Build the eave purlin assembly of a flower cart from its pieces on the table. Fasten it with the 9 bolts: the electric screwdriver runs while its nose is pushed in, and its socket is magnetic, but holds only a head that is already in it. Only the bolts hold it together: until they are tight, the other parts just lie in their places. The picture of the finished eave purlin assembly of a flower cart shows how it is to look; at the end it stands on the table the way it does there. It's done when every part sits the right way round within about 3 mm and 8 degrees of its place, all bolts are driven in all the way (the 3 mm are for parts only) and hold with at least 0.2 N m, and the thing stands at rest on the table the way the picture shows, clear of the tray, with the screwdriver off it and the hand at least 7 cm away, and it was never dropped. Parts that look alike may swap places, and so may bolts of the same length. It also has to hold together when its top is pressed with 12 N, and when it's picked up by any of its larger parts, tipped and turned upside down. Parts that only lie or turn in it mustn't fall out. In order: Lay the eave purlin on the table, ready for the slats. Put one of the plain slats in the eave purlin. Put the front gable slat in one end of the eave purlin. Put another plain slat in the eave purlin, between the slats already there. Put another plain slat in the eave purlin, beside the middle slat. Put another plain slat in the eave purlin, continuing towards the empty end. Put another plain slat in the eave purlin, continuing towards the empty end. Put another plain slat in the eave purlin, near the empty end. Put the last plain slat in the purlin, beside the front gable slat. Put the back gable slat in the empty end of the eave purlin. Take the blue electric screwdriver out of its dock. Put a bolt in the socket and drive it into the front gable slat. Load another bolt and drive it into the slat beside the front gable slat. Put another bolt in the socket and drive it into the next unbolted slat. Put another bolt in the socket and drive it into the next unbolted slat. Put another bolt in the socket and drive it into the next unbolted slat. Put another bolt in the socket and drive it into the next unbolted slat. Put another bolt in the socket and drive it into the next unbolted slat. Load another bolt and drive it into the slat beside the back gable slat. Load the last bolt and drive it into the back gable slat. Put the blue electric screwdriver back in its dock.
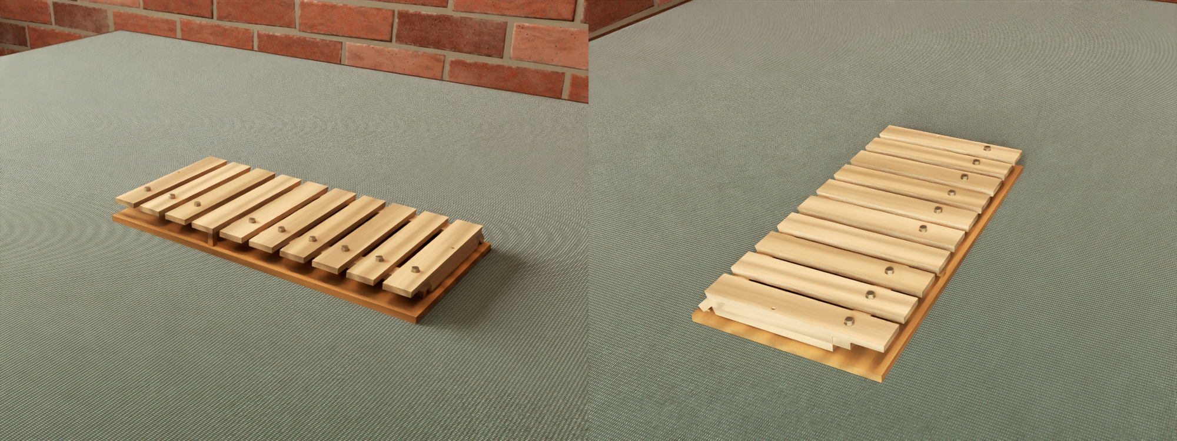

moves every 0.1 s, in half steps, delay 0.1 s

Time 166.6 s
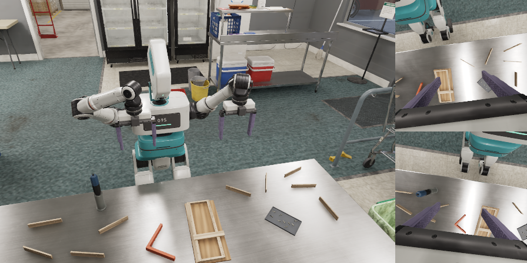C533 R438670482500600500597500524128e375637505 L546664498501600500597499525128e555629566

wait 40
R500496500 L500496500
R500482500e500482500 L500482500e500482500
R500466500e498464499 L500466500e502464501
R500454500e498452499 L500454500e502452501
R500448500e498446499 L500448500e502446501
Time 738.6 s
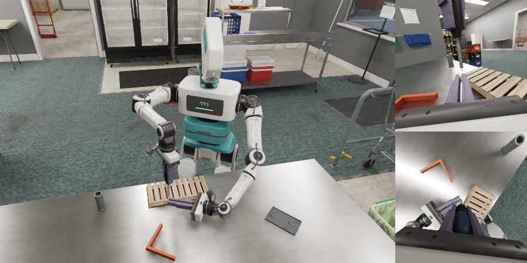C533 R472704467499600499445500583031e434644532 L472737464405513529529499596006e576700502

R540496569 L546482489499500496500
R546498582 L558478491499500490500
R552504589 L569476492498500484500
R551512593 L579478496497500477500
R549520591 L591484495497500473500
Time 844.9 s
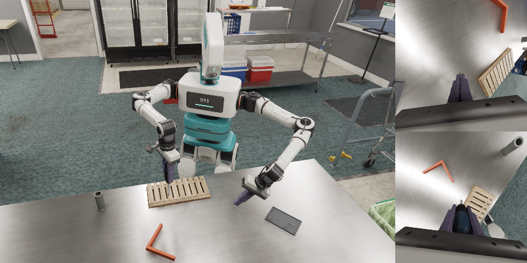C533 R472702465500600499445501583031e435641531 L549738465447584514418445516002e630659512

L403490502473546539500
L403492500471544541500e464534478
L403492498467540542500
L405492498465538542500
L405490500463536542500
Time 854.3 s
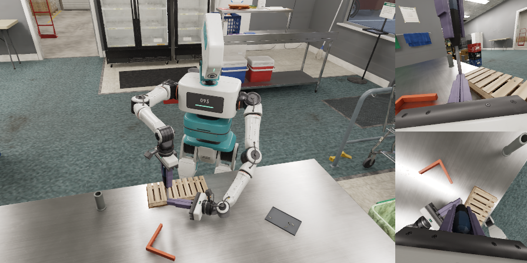C533 R470709465500600499445501583031e433645531 L470737464405514529529499596000e571699505

hold
hold
hold
L500502502
hold
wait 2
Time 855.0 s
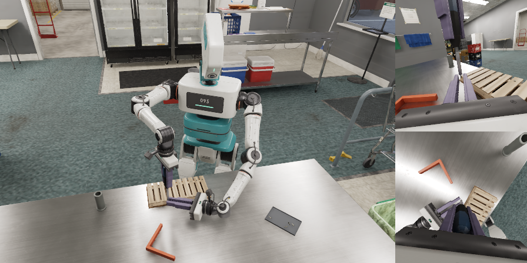C533 R470709465500600499445501583031e433645531 L470737465405513529529499596013e571699505

R500496500
R500490500
R500484500
R500480500
R500478500
R502482502
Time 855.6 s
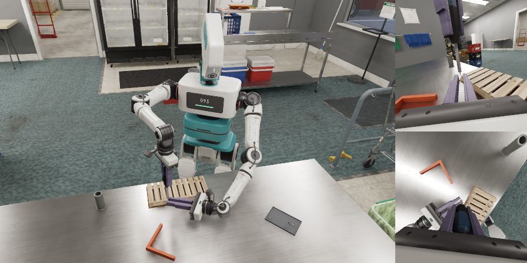C533 R470707465500600499445501583031e434644532 L470737465405513529529499596013e571699505

R502488502
R500494500
hold
hold
hold
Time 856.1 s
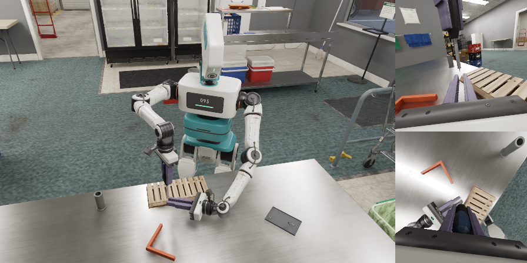C533 R470704465500600499445501583031e434643532 L470737465405513529529499596013e571699505

hold
hold
hold
hold
hold
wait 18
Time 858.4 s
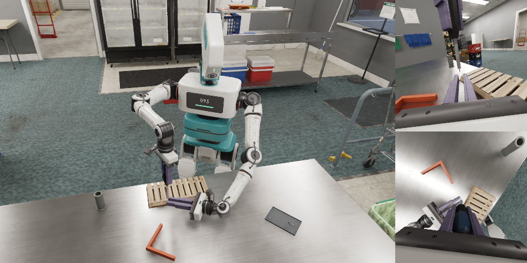C533 R470704465500600499445501583031e434643532 L470737465405513529529499596013e571699505

hold
hold
hold
hold
hold
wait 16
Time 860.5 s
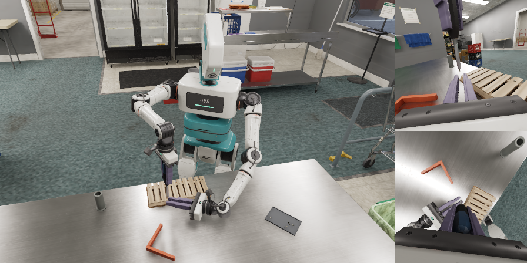C533 R470704465500600499445501583031e434643532 L470737465405513529529499596013e571699505

hold
hold
hold
hold
hold
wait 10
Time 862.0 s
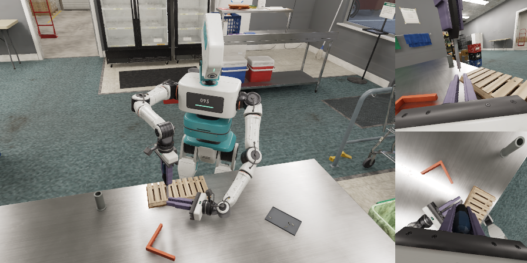C533 R470704465500600499445501583031e434643532 L470737465405513529529499596013e571699505

hold
hold
hold
hold
hold
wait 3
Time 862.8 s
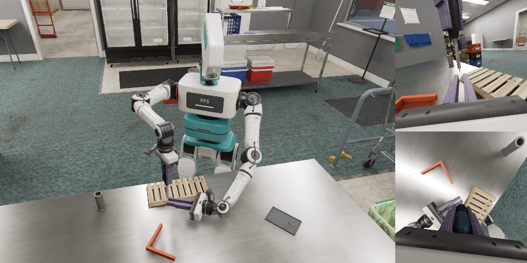C533 R470704465500600499445501583031e434643532 L470737465405513529529499596013e571699505

hold
hold
hold
hold
hold
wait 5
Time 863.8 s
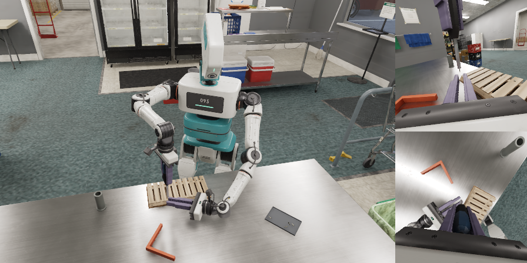C533 R470704465500600499445501583031e434643532 L470737465405513529529499596013e571699505

hold
hold
hold
hold
hold
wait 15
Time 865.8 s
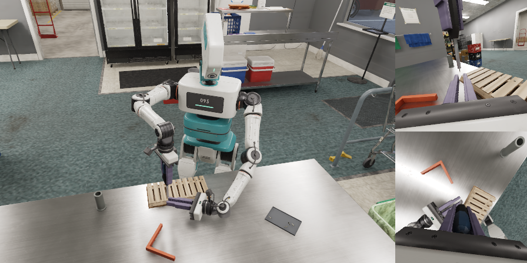C533 R470704465500600499445501583031e434643532 L470737465405513529529499596013e571699505

hold
hold
hold
hold
hold
hold
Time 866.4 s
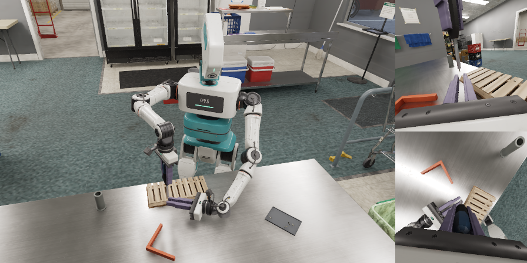C533 R470704465500600499445501583031e434643532 L470737465405513529529499596013e571699505

hold
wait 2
R501496508 L506500499
R502494518 L513500496
R504494537 L523496495
R505498555 L531490492
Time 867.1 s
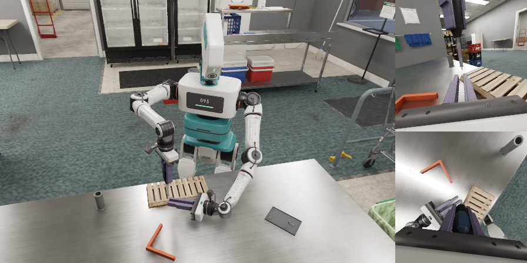C533 R470704467500600499445501583031e432642532 L471737464405513529529499596013e572699505

R507502575 L543484491497500496500
R509506592 L553480492493502493500
R508516598 L567478492485504488500
R508526596 L577476493480504481500e590460489
R506532585 L590480493477506477500
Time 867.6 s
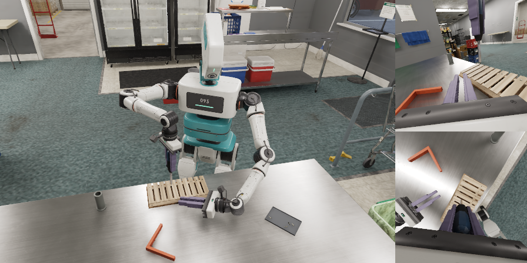C533 R473707490500600498445502583031e417642541 L487732461407523529530505595013e587697504

R506532569 L600490492475506475500
R504532547 L604496491475508475500
R503530527 L604500491475510475500
R501526512 L604506493475512473500
R499520506502500500500 L607510495475512473500
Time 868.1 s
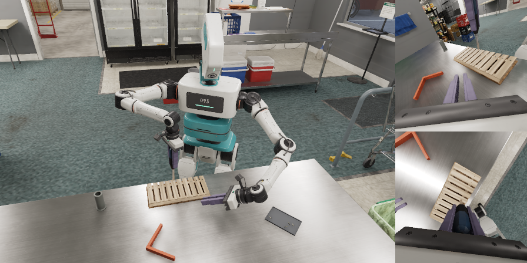C533 R474716504500600499445501583031e410645546 L514730459418551525539519590013e610684504

R500514502 L608510493475512473500
R500508500 L608512491477514473500
R500504500 L608512491477516471500
L608508491477516471500e535462514
L610508491479516471500
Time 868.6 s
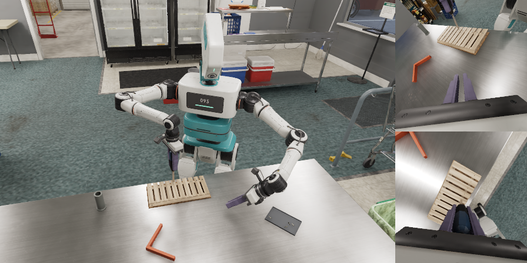C533 R474719505500600499445500583031e410647545 L544733457437575519556526578013e623674509

L610508491481516472500
L610508491482518470500
L610508489482518470500
L608510489482518470500
L610514487484518470500
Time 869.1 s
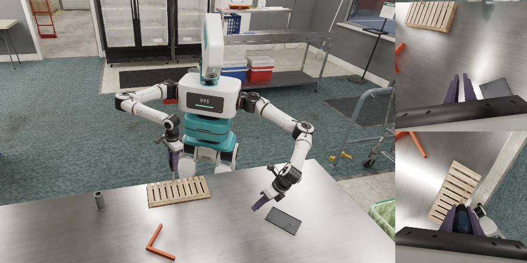C533 R474719505500600499445500583031e410647545 L571735454460591513573523565013e631667514

L610518489486518470500
L608522489486520470500
L600524490488518470500
L590528491489516472500
L569528494493512479500
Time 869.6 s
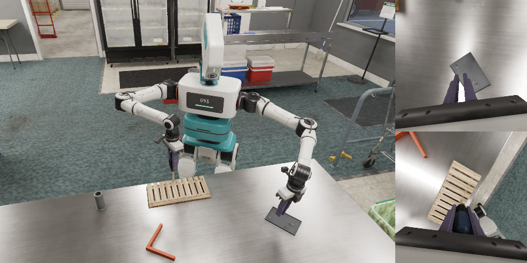C533 R474719505500600499445501583031e410647545 L603741451491600503588506547013e636664519

L549528496496508485500
L527526497497506492500
L510522499
L502516500498500498500
L500510500
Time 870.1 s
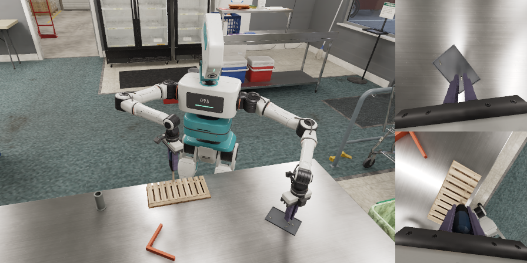C533 R474719505500600499445500583031e410647545 L613748450501600500591499541013e637665521

hold
L500502500
hold
hold
hold
hold
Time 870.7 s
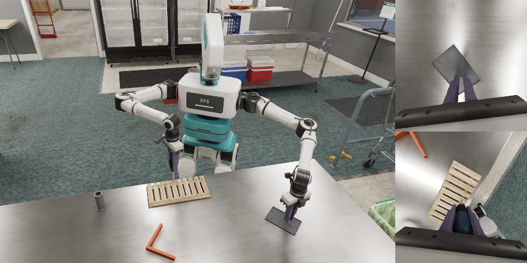C533 R474719505500600499445500583031e410647545 L613749450501600499591499541013e637666521

hold
hold
hold
hold
hold
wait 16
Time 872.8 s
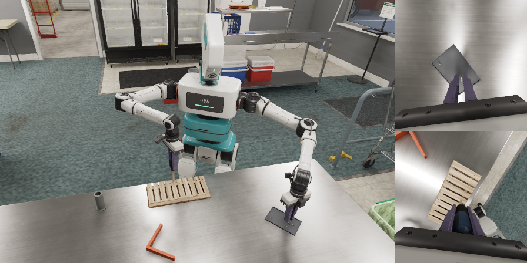C533 R474719505500600499445500583031e410647545 L613749450501600499591499541013e637666521

hold
hold
hold
hold
hold
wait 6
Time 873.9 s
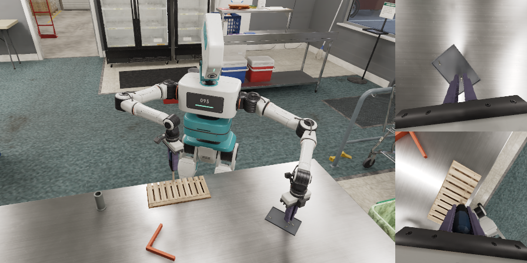C533 R474719505500600499445500583031e410647545 L613749450501600499591499541013e637666521

hold
hold
hold
hold
hold
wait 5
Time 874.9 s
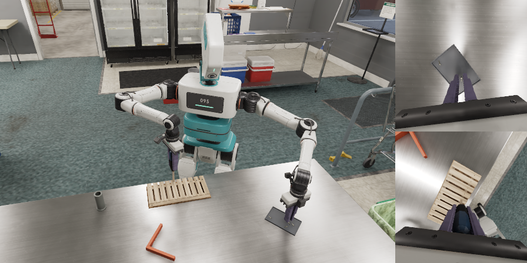C533 R474719505500600499445500583031e410647545 L613749450501600499591499541013e637666521

hold
hold
hold
hold
hold
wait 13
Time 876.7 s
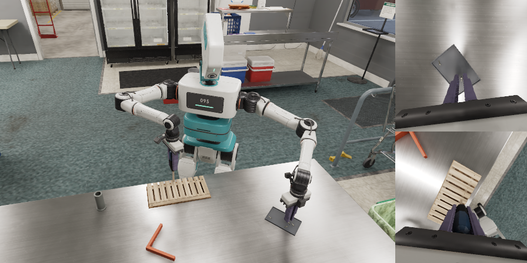C533 R474719505500600499445500583031e410647545 L613749450501600499591499541013e637666521

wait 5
L500502500
L500506500502498500500
R500500500 L500512500
R500502500 L500516498
R500502502e500494500 L500514498e497498496
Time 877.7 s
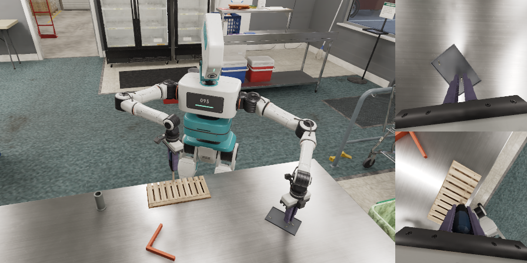C533 R474719505500600499445501583031e410647545 L612750450501600500591499542013e636666520

R500502502 L500510500500498500487
R500502500 L500506500
R500504500 L500504502500500500500
R500502500
hold
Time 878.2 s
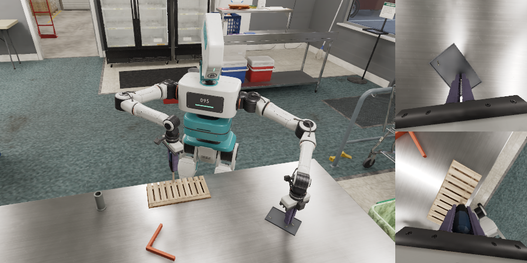C533 R474720505500600500445500583031e410647545 L612752450501600500590499543006e636666519

R500500500
hold
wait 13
L500498500
R502500500 L500496500
R500504500 L498492504
